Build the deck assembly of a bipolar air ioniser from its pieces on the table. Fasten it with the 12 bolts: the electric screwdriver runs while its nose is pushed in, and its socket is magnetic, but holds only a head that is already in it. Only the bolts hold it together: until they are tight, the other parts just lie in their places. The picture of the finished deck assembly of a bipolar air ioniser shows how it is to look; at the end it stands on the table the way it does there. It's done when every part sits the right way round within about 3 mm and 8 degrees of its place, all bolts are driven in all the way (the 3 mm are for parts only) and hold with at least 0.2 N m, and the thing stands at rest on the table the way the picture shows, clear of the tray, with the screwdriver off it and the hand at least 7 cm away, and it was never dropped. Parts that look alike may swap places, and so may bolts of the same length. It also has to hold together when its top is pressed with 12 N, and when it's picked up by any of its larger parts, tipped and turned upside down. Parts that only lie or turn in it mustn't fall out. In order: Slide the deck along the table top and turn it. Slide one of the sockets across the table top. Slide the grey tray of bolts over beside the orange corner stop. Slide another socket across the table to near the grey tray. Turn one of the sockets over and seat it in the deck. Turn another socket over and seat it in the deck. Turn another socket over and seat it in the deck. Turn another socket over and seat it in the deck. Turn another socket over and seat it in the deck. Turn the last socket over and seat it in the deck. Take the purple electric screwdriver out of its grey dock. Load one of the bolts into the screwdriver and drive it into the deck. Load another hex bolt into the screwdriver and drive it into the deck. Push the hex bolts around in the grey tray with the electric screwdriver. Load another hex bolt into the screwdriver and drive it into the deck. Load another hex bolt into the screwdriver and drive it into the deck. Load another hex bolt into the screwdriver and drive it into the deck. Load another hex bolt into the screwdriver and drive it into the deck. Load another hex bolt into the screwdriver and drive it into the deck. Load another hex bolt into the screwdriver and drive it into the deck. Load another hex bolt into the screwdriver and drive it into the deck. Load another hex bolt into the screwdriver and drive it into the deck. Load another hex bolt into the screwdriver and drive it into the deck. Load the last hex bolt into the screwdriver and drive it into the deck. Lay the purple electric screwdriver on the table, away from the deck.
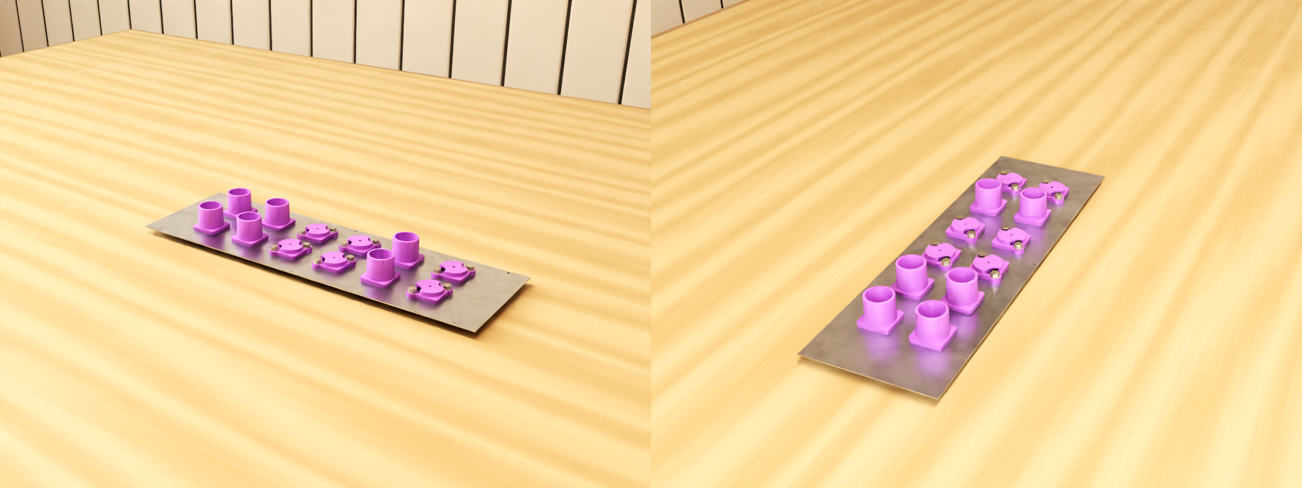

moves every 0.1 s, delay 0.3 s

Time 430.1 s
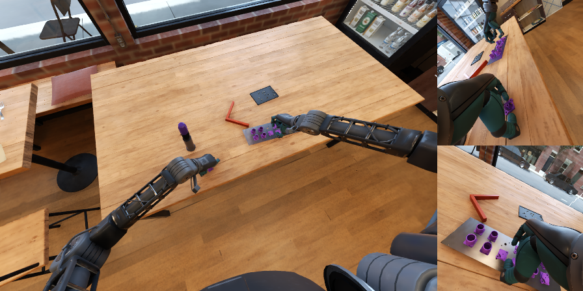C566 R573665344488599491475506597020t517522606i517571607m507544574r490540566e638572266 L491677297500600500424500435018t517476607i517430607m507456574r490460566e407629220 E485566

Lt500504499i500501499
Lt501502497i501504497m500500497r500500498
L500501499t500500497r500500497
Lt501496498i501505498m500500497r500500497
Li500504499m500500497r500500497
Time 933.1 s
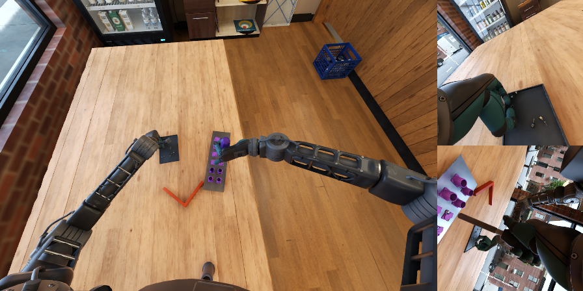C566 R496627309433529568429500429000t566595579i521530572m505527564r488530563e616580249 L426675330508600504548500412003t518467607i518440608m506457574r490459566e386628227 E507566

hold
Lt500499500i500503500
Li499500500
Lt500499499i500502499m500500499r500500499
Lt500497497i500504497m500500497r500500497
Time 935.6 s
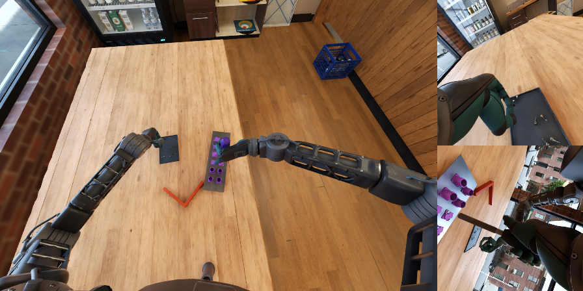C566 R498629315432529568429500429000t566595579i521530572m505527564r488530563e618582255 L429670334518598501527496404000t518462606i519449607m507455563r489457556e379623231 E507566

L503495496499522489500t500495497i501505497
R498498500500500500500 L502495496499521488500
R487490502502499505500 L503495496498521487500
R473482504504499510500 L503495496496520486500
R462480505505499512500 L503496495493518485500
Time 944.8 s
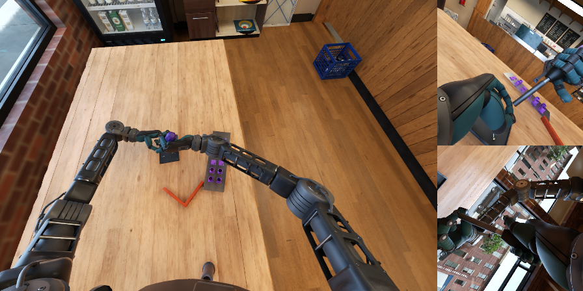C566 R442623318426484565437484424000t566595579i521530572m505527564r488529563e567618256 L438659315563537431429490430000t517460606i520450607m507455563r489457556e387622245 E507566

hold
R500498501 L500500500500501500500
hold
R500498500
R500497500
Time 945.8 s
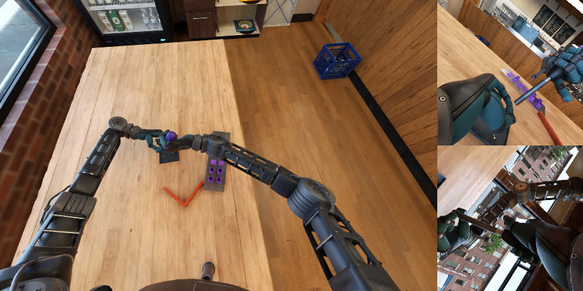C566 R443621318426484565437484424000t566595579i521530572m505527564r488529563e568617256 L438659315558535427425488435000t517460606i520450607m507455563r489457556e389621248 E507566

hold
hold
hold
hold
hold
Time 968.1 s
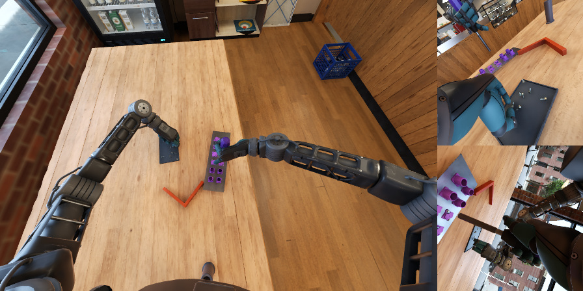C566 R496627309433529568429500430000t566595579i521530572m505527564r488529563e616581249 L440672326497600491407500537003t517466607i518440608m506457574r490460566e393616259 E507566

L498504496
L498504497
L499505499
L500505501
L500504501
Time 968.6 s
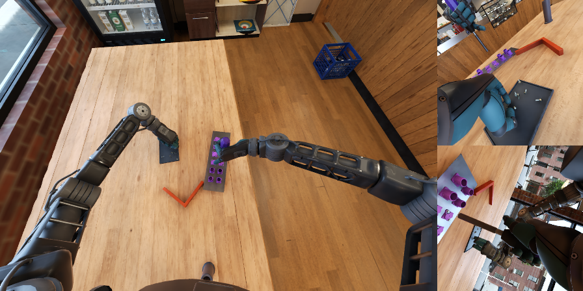C566 R496627309433529568429500430000t566595579i521530572m505527564r488529563e616581249 L439673324497600491407500537003t517466607i518440608m506457574r490460566e392617257 E507566

L500502500
L500502500
hold
L501501500
L500500500
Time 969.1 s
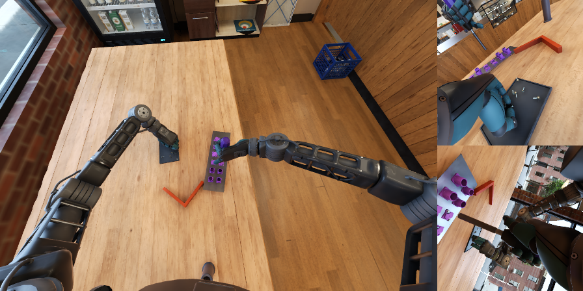C566 R496627309433529568429500430000t566595579i521530572m505527564r488529563e616581249 L439675324497600491407500537003t517466607i518440608m506457574r490460566e392617257 E507566

hold
hold
hold
hold
hold
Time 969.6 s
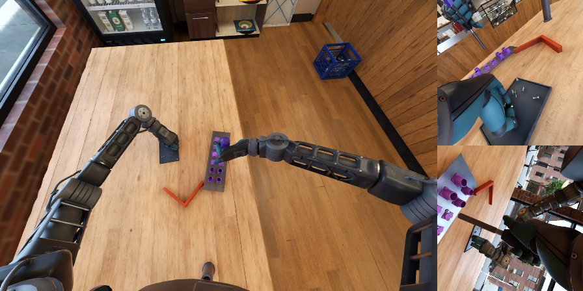C566 R496627309433529568429500430000t566595579i521530572m505527564r488529563e616581249 L439675324497600492407500537003t517466606i518440608m506457574r490460566e393617257 E507566

hold
hold
L500501500t500497500i500504500
Lt500495500i500505500
Li501505500
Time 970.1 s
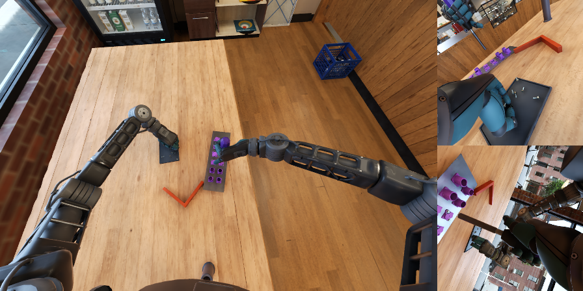C566 R496627309433529568429500430000t566595579i521530572m505527564r488529563e616581249 L439675324497600491407500537003t517466606i518440608m506457574r490460566e392617257 E507566

Li501505500
Li501505500
Lt500499500
Lt500502500i499500500
Lt500499499i500502499r500500499
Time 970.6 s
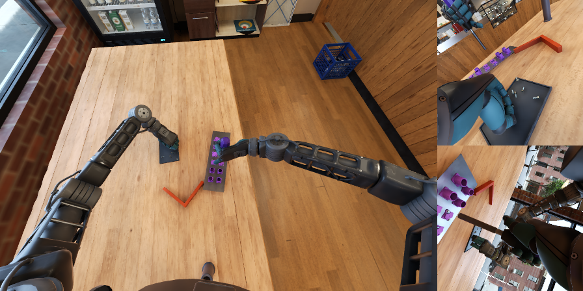C566 R496627309433529568429500430000t566595579i521530572m505527564r488529563e616581249 L439676324497600491407500537000t517461606i519447608m506457574r490460566e393617257 E507566

Lt501497498i501503498m500500497r500500497
Lt501496498i501504498
Lm500500497r500500497
Lt500495498i500505498m500500497r500500497
Lm500500497
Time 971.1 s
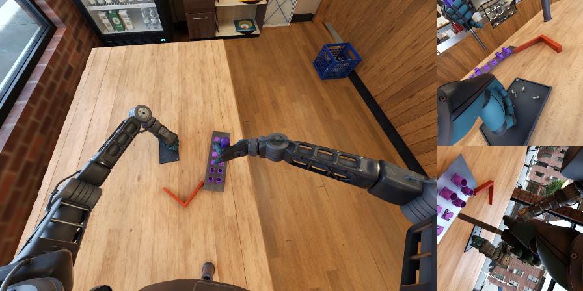C566 R496627309433529568429500430000t566595579i521530572m505527564r488529563e616581249 L439676324497600491407500537000t518462606i520448607m506456572r490460564e393617257 E507566

Lm500500497r500500497
Lm500500497
Li501504497m500500497r500499497
L500495500500499500500m500500497
L500483500498497500500r500499498
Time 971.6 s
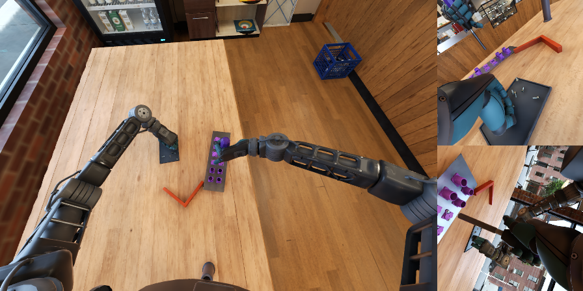C566 R496627309433529568429500430000t566595579i521530572m505527564r488529563e616581249 L439676324497600491407500537000t518462606i519449608m506456567r490460559e393617257 E507566

L500477499495493501500t501494497i501505497m500499498r500499498
L500481499491487501500r500499499
L500487498488483501500m500499499r500498499
L500491497486481501500
L500493497486481500500
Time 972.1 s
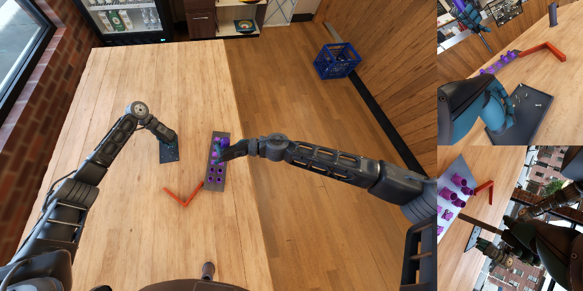C566 R496627309433529568429500430000t566595579i521530572m505527564r488529563e616581249 L439668323497599484404502527000t518461606i519449608m506455563r490458556e391616257 E507566

L499494498487481499500
L499494497487481498500
L498495497486481497500
L498496498486482496500
L498497498487482494500
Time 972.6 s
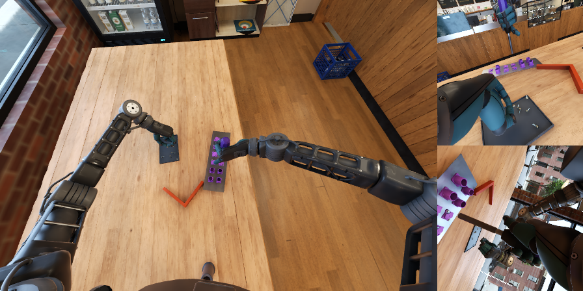C566 R496627309433529568429500430000t566595579i521530572m505527564r488529563e616581249 L439664320508591460401505490000t518461606i519449608m506455563r490456555e390617255 E507566

R494495501501500502500 L498497497488482493500
R481487503503499507500 L497498497488482492500
R467482505504498511500 L496498497488482491500
R458481508505498513500 L496498497488482491500
R453484510506499514500 L497499497489482490500
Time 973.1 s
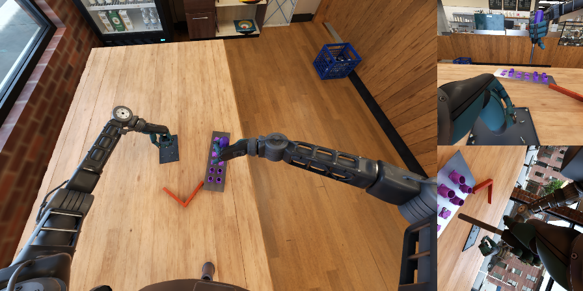C566 R492625310431524568429498429000t566595579i521530572m505527564r488529563e614584250 L439661318534577446411509456000t518461606i519449608m506455563r490456555e387619249 E507566

R451491509506499513500 L498500497489482490500
R450497508505499513500 L498500496489482489500e493506477
R450500507505498513500 L498499496490482489500
R451502506505499511500 L497500496490482490500
R455504505504499509500 L497500496489482489500
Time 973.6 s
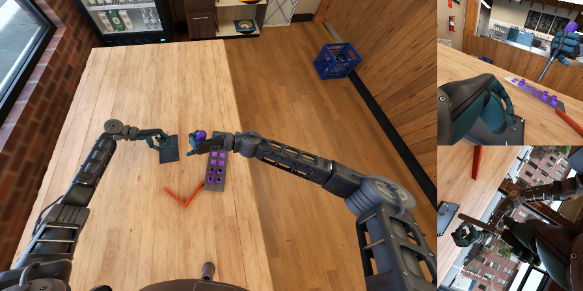C566 R467617315426500567434489426000t566595579i521530572m505527564r488529563e595604255 L439660317565556449433511427000t518461606i519449608m506455563r490456555e384623237 E507566

R463505504503500506500 L498500496489483489500
R474507504501500503500 L499500496490483490500
R484507503 L500500497492486492500
L500500498
Lt500494497
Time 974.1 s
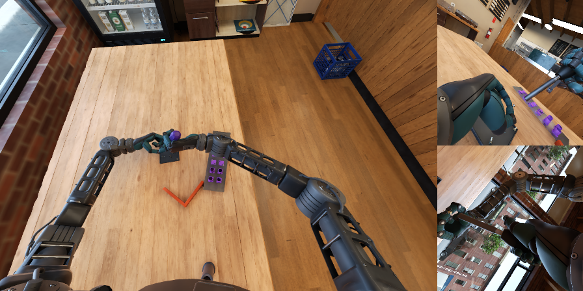C566 R444619318426484565437483424000t566595579i521530572m505527564r488529563e571617256 L438659315590530467465503406000t518461606i519449608m506455563r490456555e383627223 E507566

R500499501
L500500500500500500500
hold
hold
hold
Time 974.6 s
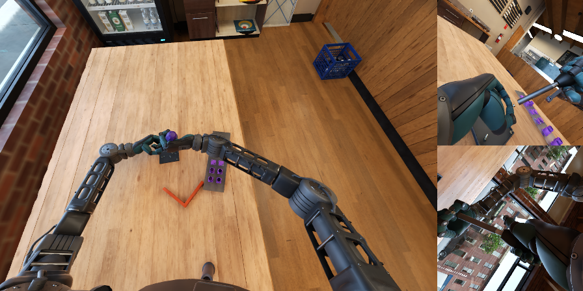C566 R445622323426484565437484424000t566595579i521530572m505527564r488529563e571619262 L440660321591528470468502405000t518461606i519449608m506455563r490456555e385630225 E507566

hold
hold
hold
hold
hold
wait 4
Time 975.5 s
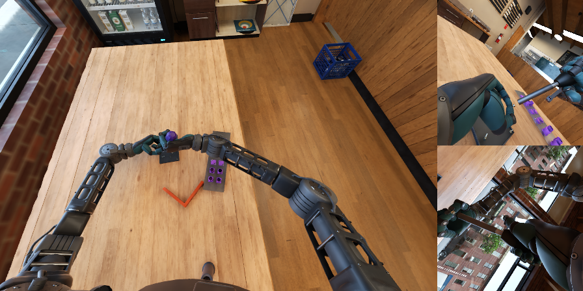C566 R443620317426484565437484424000t566595579i521530572m505527564r488529563e569617256 L438658315591528470468502405000t518461606i519449608m506455563r490456555e383628219 E507566

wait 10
Li501505498
hold
hold
hold
hold
hold
hold
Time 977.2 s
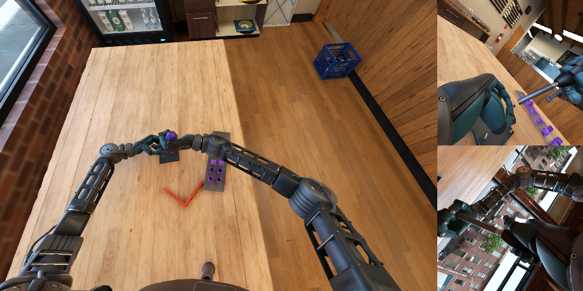C566 R443620317426484565437484424000t566595579i521530572m505527564r488529563e569617256 L438658315591528470468502405000t517461606i520449608m506455563r490456555e383628219 E507566

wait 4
Li500505497
R500502501 L500500501503500501500
R501504502 L500500501506501502500
R501505502 L500499500507501502500t501494497
R500504501 L500499501507501502500
R499502500
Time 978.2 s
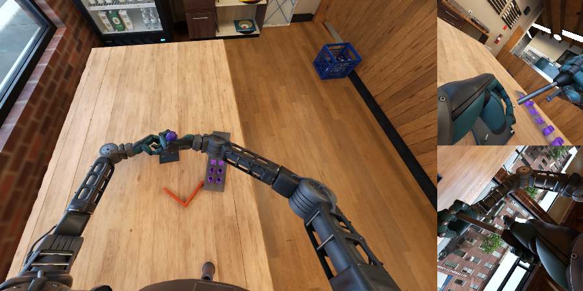C566 R444621318426484565437484424000t566595579i521530572m505527564r488529563e569617256 L438659315591531471467506406000t517461606i519449608m506455563r490456555e383628219 E507566

L500499500
L500499500
hold
hold
hold
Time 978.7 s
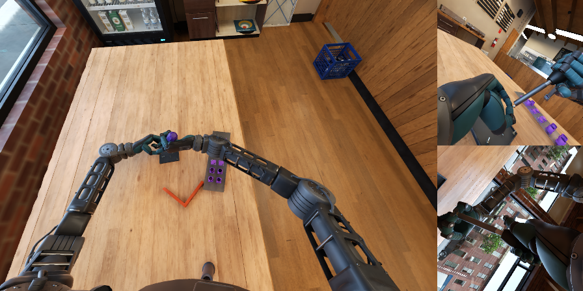C566 R444622318426484565437484424000t566595579i521530572m505527564r488529563e568618256 L438658315590534472466511406000t517461606i519449608m506455563r490456555e384629219 E507566

hold
R500500501
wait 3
Li501505496
hold
hold
R500500500
R500501500
hold
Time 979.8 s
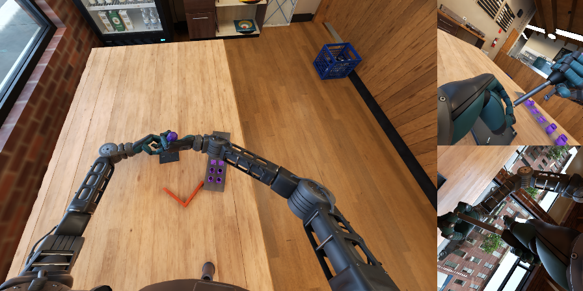C566 R444622318426484565437484424000t566595579i521530572m505527564r488529563e568618256 L438658315590534472466511406000t517461606i519448608m506455563r490456555e384629219 E507566

R499501501
hold
hold
R499500501
R499500500 Lt502495497
L501499500501500500500
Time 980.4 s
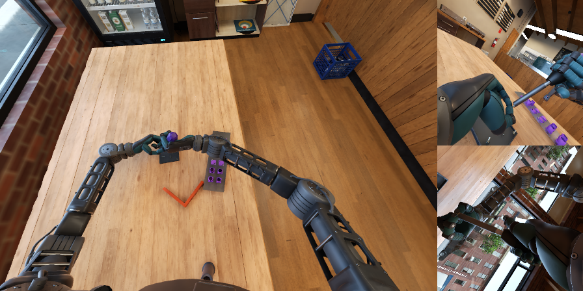C566 R443623318426484565437484424000t566595579i521530572m505527564r488529563e568618256 L438658315590534472466511406000t517461606i519448608m506455563r490456555e384629219 E507566

R499501500 L500499500502498500500
R500501500 L500499500502495500500
R500501500 L500499499502495499500
L500500499502496499500
L500501500500500500500
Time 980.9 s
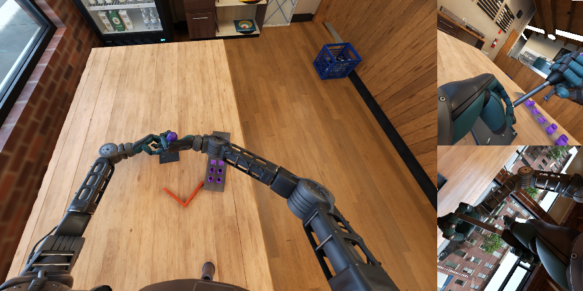C566 R443623318425484565437484424000t566595579i521530572m505527564r488529563e568618256 L438658315590534474469512406000t518461606i519448608m506455563r490456555e384629217 E507566

L500500501498503501500
R499498501 L500499501498505501500t500495497
L500500501498505501500
R500499499 L500500501497505501500
L501501501497505501500
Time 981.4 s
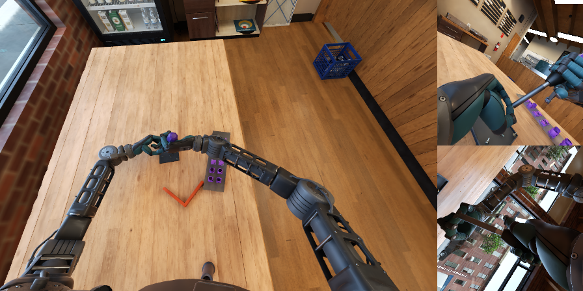C566 R443623318426484565437483424000t566595579i521530572m505527564r488529563e567618256 L438658315591534476470512406000t518461606i519448608m506455563r490456555e384629218 E507566

R501500501 L500501501497505501500
L500500501498505501500
R500499501 L500500500499503501500
R499499501
hold
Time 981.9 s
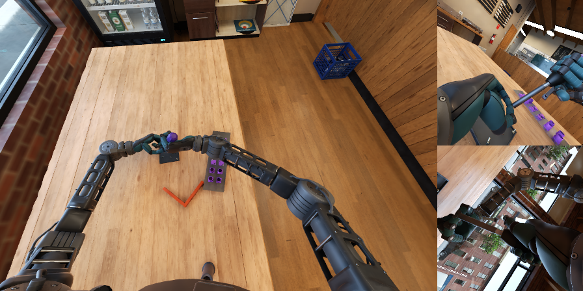C566 R444623318426484565437484424000t566595579i521530572m505527564r488529563e568618255 L438658315587534465461507408000t518461606i519449608m506455563r490456555e383628223 E507566

R500498500
R501497500
R502496500
R502494500
R502493501
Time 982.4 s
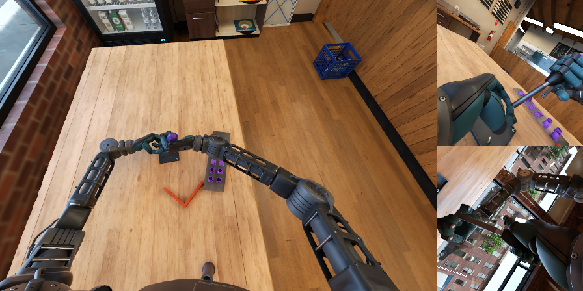C566 R443623318426484565437484424000t566595579i521530572m505527564r488529563e568618256 L438658315587534464459507409000t518461606i519449608m506455563r490456555e383628224 E507566

R502494500
R503496500500500499500 Lt500497499i500503499
R502497500 L500500500t500496498i501504498m500500501r500501501
Lt500495498
Li501504498m500499500
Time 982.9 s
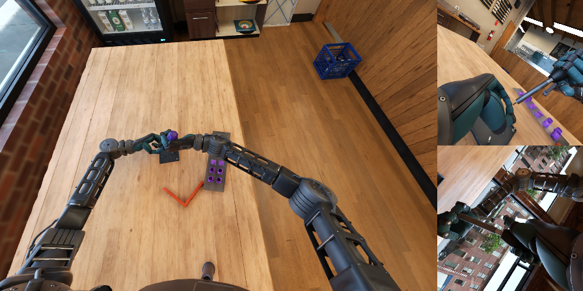C566 R445620318426484565437484424000t566595579i521530572m505527564r488529563e570617256 L438658315587535464459507409000t518460606i519450607m506455563r490456555e383628224 E507566

Lm500500499
Lt500495497r500499499
hold
hold
hold
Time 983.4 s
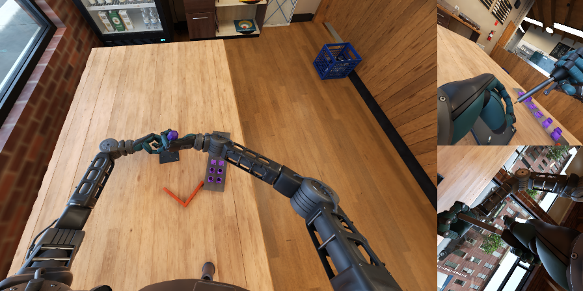C566 R445620318425484565437484424000t566595579i521530572m505527564r488529563e570617256 L438659315587534464459507409000t518460606i520450607m506455563r490457556e383628224 E507566

hold
hold
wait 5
R504499500499500497500 L500500501501501501500m500500501r500501501
R515498500497501493500 L499500503503503504500t500499499i500499499m500501505r500502504
R525498500495502489500 L505499504507507508500t500504500i499493500m500501509r500501505
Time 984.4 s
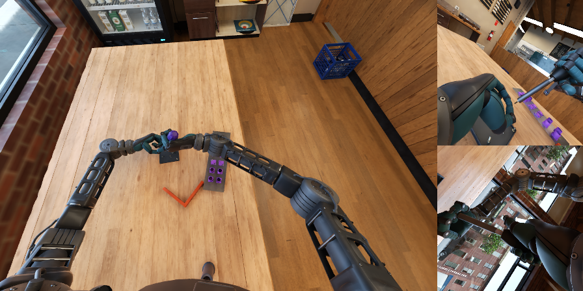C566 R445620318425484565437484424000t566595579i521530572m505527564r488529563e570617256 L438659315586535464459507409000t518460606i520450607m506455562r490456555e383628224 E507566

R532502500494502486500e539465511 L518499504511510512500t499507501i498490501m500499508r500502507
R534504500493501484500 L528498503513512514500m500500506r500502507
R535505500493502483500 L531498503513513515500t500503500r500501505
R536506499493502484500 L531498503513513515500
R540509498493502485500 L531499504513513515500m500500501
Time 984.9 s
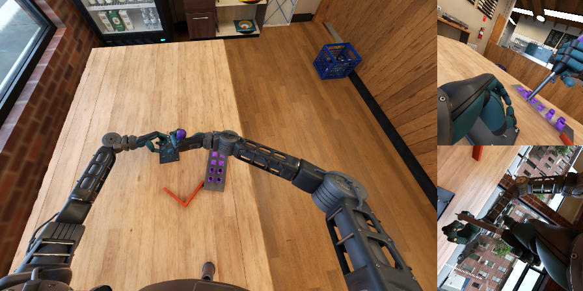C566 R458622318426505567433491427000t566595579i521530572m505527564r488529563e587603260 L444659316574554459445512417002t517465607i518441608m506455572r490460564e383626229 E507566

R544512498494501488500 L532499503513512515500
R546515496496500492500 L532498502513512515500
R543519494498500496500 L532499501513513515500
R536520494 L532500500514513515500
R525519495 L532500500514513515500
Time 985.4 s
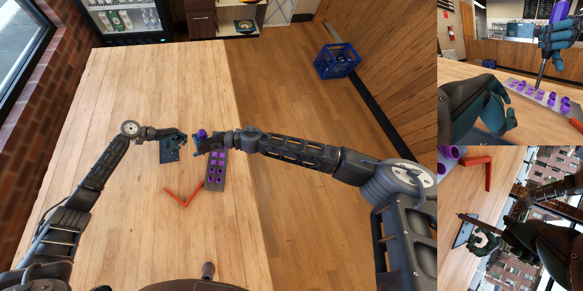C566 R483630322432528568429500429000t566595579i521530572m505527564r488529563e605586265 L462661324544581461424511436003t518466606i518440608m506456574r490460566e388626246 E507566

R511517498500500499500 L531499501513512515500
R502513500 L525499502510510512500
R499506501 L512499502506505506500
hold
L499500499500500500500
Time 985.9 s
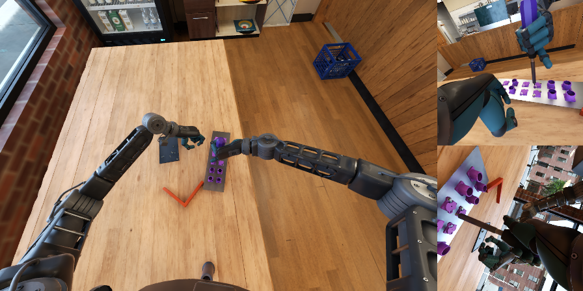C566 R492638314433529568429501429000t566595579i521530572m505527564r488529563e609588253 L476660319513596475410501457003t518466606i518440608m506456574r490460566e393623251 E507566

L500500500
hold
hold
hold
hold
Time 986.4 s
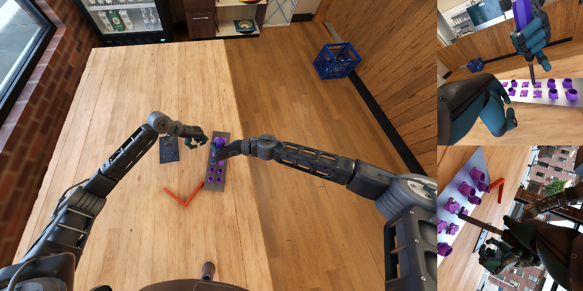C566 R492639314433529568429501430000t566595579i521530572m505527564r488529563e609589253 L476660319511597477409500458003t518466606i518440608m506456574r490460566e394622252 E507566

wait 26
R500500500
R501501500
R501502499
R500502499
hold
R500500499
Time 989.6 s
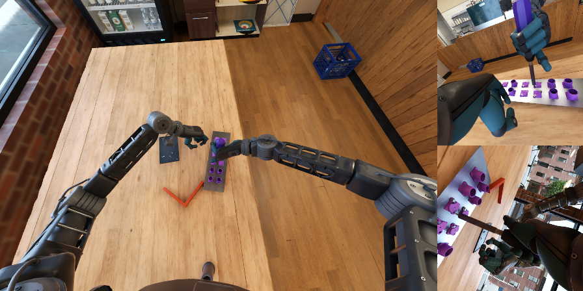C566 R492639314433529568429501430000t566595579i521530572m505527564r488529563e609589252 L476660319511597477409500458003t518466606i518440608m506456574r490460566e394623252 E507566

R501501499
R502501501
R502501502r500503495
R500501502
R498499501
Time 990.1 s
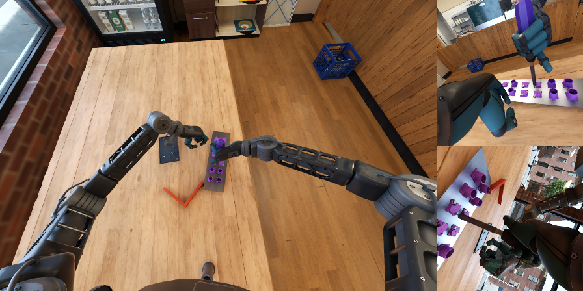C566 R492640314433529568429501429000t566595579i521530572m505527564r488529563e609589252 L476660319511597477409500458003t518466606i518440608m506456574r490460566e394623252 E507566

R498499500
R499499499
R500499498
hold
R501500500
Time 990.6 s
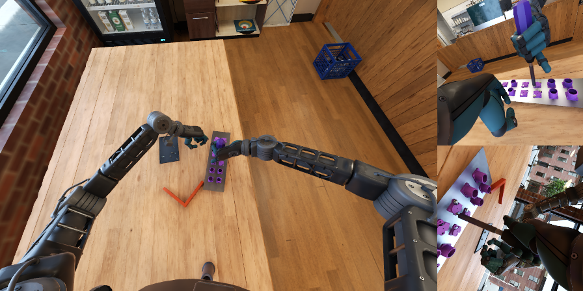C566 R492640314433530568429501430000t566595579i521530572m505527564r488529563e609589253 L476660319511597477409500458003t518466606i518440608m506456574r490460566e394623252 E507566

R501500502
R500500502
hold
R498500500
hold
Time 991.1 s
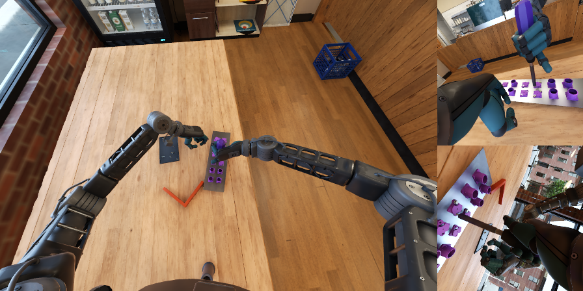C566 R492640314433529568429501429000t566595579i521530572m505527564r488529563e609590252 L476660319511597477409500458003t518466606i518440608m506456574r490460566e394623252 E507566

R500500500
hold
hold
R500500500
hold
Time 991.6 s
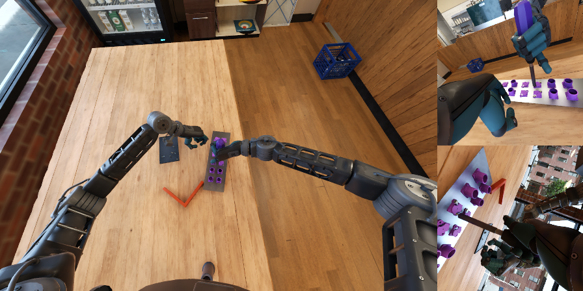C566 R492640314433530568429501430000t566595579i521530572m505527564r488529563e609590253 L476660319511597477409500458003t518466606i518440608m506456574r490460566e394623252 E507566

hold
hold
hold
hold
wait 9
R500500500
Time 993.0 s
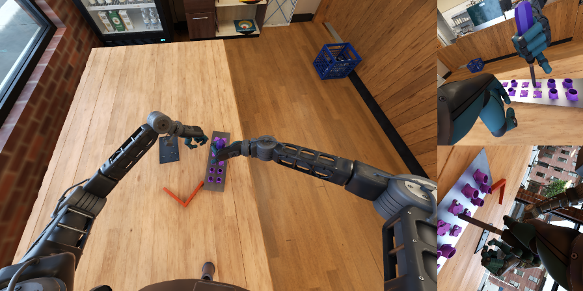C566 R492641314433529568429501430000t566595579i521530572m505527564r488529563e609590252 L476660319511597477409500458003t518466606i518440608m506456574r490460566e394623252 E507566

R500500499
R501500500
hold
R501500501
R499500502
R499500501
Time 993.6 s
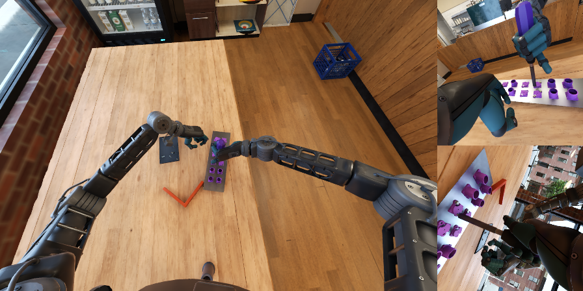C566 R492641314433529568429501429000t566595579i521530572m505527564r488529563e609590252 L476660319511597477409500458003t518466606i518440608m506456574r490460566e394623252 E507566

R499500500
R500500499
hold
R501500499
R501500500
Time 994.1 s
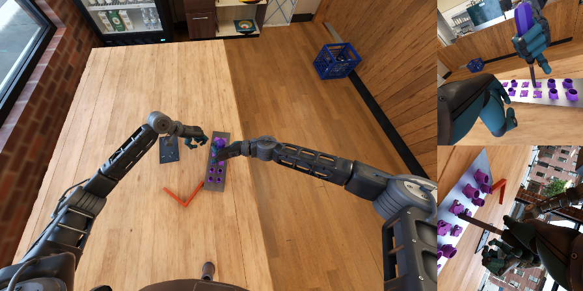C566 R492641314433530568429501430000t566595579i521530572m505527564r488529563e609590252 L476660319511597477409500458003t518466606i518440608m506456574r490460566e394623252 E507566

hold
R500501500
hold
hold
hold
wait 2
